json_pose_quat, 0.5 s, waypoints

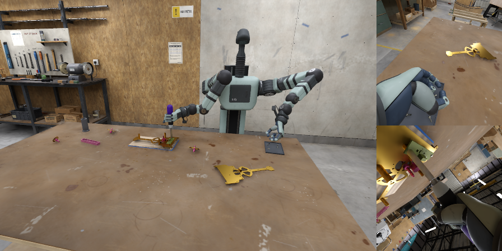R 435 -500 156, 0 -100 -6, 100 0 -9, 0, tips 29 53 86, 17 31 57, 5 30 57, -8 28 52. L 498 105 70, 5 -78 -63, -85 -36 38, 2, tips 15 -29 91, 15 -50 92, 5 -37 62, -9 -34 55. Base. Camera 1568 -277 526, -94 -6 -34, -6 100 0
{"right": {"position": [0.435, -0.500, 0.156], "rotation": [0.462, 0.492, 0.537, -0.506], "gripper": 0.000, "thumb": [0.029, 0.053, 0.086], "index": [0.017, 0.031, 0.057], "middle": [0.005, 0.030, 0.057], "ring": [-0.008, 0.028, 0.052]}, "left": {"position": [0.498, 0.105, 0.070], "rotation": [0.367, 0.791, -0.432, 0.229], "gripper": 0.002, "thumb": [0.015, -0.029, 0.091], "index": [0.015, -0.050, 0.092], "middle": [0.005, -0.037, 0.062], "ring": [-0.009, -0.034, 0.055]}, "base": [0.000, 0.000, 0.000]}

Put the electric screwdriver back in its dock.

{"right": {"position": [0.435, -0.499, 0.182], "rotation": [0.460, 0.491, 0.539, -0.507], "thumb": [0.029, 0.055, 0.085], "index": [0.017, 0.038, 0.047], "middle": [0.005, 0.038, 0.050], "ring": [-0.008, 0.038, 0.044]}, "left": {"position": [0.499, 0.104, 0.070], "rotation": [0.367, 0.792, -0.432, 0.228], "thumb": [0.015, -0.028, 0.091], "ring": [-0.009, -0.034, 0.054]}}
